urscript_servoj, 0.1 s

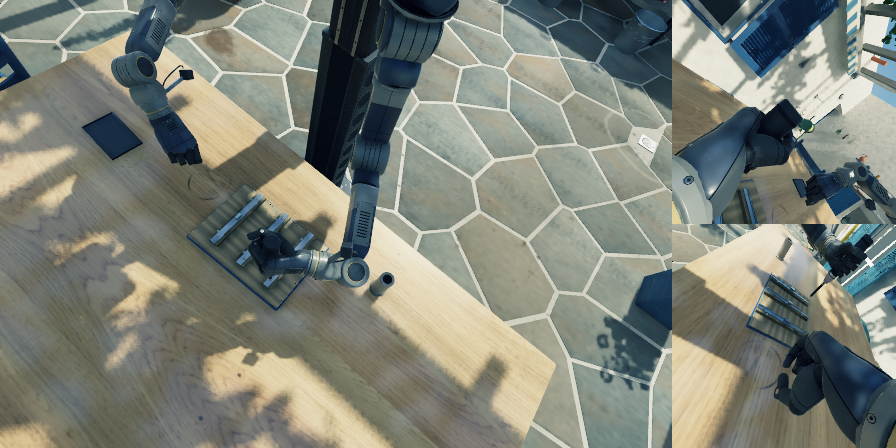R joints 64 46 -99 92 76 -62 -57, 401 -121 94, 0 0 -100, 14 99 0, 2, tips 17 35 106, 18 60 108, 6 43 74, -10 41 66, -21 39 59. L joints 38 17 -7 62 100 -92 -17, 478 194 227, -10 -99 6, -99 9 -15, 0, tips 36 -64 103, 20 -35 71, 5 -34 71, -9 -30 67, -21 -29 66. Torso joints 660. Base. Camera 663 430 907, -42 -15 -89, -63 76 17
servoj([1.1213, 0.8013, -1.7318, 1.6123, 1.3239, -1.0826, -0.9975]) # right
rq_move(250) # right
set_thumb([0.017, 0.035, 0.106]) # right
set_index([0.018, 0.060, 0.108]) # right
set_middle([0.006, 0.043, 0.074]) # right
set_ring([-0.010, 0.041, 0.066]) # right
set_little([-0.021, 0.039, 0.059]) # right
servoj([0.6655, 0.2896, -0.1301, 1.0751, 1.7471, -1.6014, -0.2882]) # left
rq_move(255) # left
set_thumb([0.036, -0.064, 0.103]) # left
set_index([0.020, -0.035, 0.071]) # left
set_middle([0.005, -0.034, 0.071]) # left
set_ring([-0.009, -0.030, 0.067]) # left
set_little([-0.021, -0.029, 0.066]) # left
set_torso([0.660])
set_base([0.000, 0.000, 0.0000])

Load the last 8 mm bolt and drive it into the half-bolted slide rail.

set_index([0.018, 0.059, 0.108]) # right
set_middle([0.006, 0.043, 0.073]) # right
set_little([-0.021, 0.039, 0.060]) # right
servoj([0.6614, 0.3003, -0.1293, 1.0284, 1.7419, -1.6011, -0.3240]) # left
set_thumb([0.033, -0.074, 0.097]) # left
set_index([0.021, -0.046, 0.056]) # left
set_middle([0.005, -0.043, 0.054]) # left
set_ring([-0.010, -0.043, 0.050]) # left
set_little([-0.021, -0.039, 0.045]) # left
set_base([0.000, 0.000, -0.0003])
